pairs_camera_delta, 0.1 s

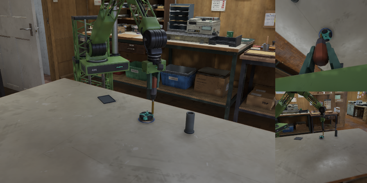R 78 -17 1252, -1 93 36, -84 19 -50, 31. Base. Camera 599, 0 -94 -35

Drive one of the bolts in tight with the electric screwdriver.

position x=+0 y=+1 z=+0 grip=-31
